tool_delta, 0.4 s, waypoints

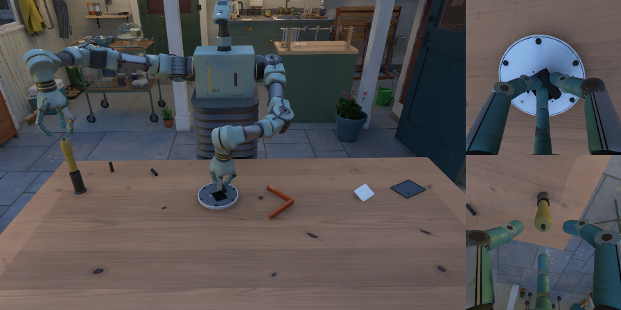R -636 505 1048, 0 100 0, -97 0 26, 62, tips 0 -39 147, 34 19 146, -34 19 147. L -56 729 1001, -10 97 21, 91 0 40, 9, tips 0 19 146, 7 -7 145, -8 -6 145. Base. Camera 1545, -1 51 86, 100 1 0

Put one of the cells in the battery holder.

R500500500500500500501t500500500i500500500m500500500 L492496509501500497491t500494497i496504498m504504498 B500500500
